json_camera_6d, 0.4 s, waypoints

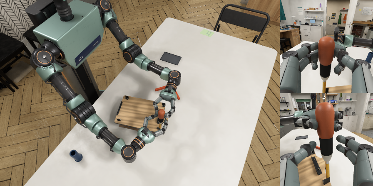R 104 136 951, 66 -63 40, 75 52 -41, 44, tips 0 -31 145, 12 30 146, -12 30 147. L 109 102 919, -37 78 -50, -93 -28 24, 27, tips 0 22 145, 12 -22 146, -12 -22 146. Base. Camera 1088, -5 -56 -83
{"right": {"position": [0.104, 0.136, 0.951], "rotation": [-0.053, -0.571, -0.819, 0.748, 0.521, -0.412], "gripper": 0.044, "thumb": [0.000, -0.031, 0.145], "index": [0.012, 0.030, 0.146], "middle": [-0.012, 0.030, 0.147]}, "left": {"position": [0.109, 0.102, 0.919], "rotation": [-0.051, -0.553, -0.832, -0.928, -0.281, 0.244], "gripper": 0.027, "thumb": [0.000, 0.022, 0.145], "index": [0.012, -0.022, 0.146], "middle": [-0.012, -0.022, 0.146]}, "base": [0.000, 0.000, 0.000]}

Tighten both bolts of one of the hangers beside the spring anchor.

{"right": {"position": [0.102, 0.136, 0.952], "rotation": [-0.054, -0.571, -0.819, 0.748, 0.521, -0.412], "gripper": 0.043, "thumb": [0.000, -0.031, 0.145], "index": [0.012, 0.029, 0.146], "middle": [-0.012, 0.030, 0.147]}, "left": {"position": [0.106, 0.101, 0.919], "rotation": [-0.052, -0.552, -0.833, -0.928, -0.281, 0.244], "gripper": 0.012, "thumb": [0.000, -0.011, 0.128], "index": [0.012, 0.005, 0.134], "middle": [-0.012, 0.003, 0.135]}, "base": [0.000, 0.000, 0.000]}
